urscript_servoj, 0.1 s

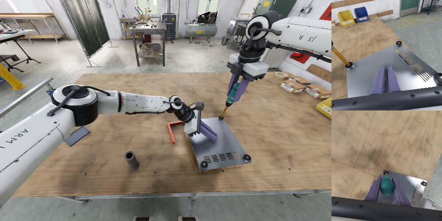R joints 109 40 -104 76 -83 95 -71, 553 -307 242, 3 -13 -99, -97 -26 0, 33. L joints 84 0 -111 67 -32 36 -74, 432 -227 97, -20 -77 -61, -97 25 0, 9. Torso joints 341. Base. Head 0 45. Camera 151 0 552, 71 0 -71, 0 -100 0
servoj([1.9043, 0.7048, -1.8142, 1.3320, -1.4436, 1.6513, -1.2376]) # right
rq_move(189) # right
servoj([1.4611, -0.0044, -1.9367, 1.1612, -0.5596, 0.6214, -1.2994]) # left
rq_move(237) # left
set_torso([0.341])
set_base([0.000, 0.000, 0.0000])
set_head([0.0000, 0.7868])

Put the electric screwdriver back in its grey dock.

servoj([1.9242, 0.6961, -1.8040, 1.3166, -1.4362, 1.6768, -1.2444]) # right
rq_move(254) # right
servoj([1.4574, -0.0111, -1.9462, 1.1523, -0.5644, 0.6235, -1.2969]) # left
rq_move(236) # left
set_base([0.000, 0.000, -0.0001])
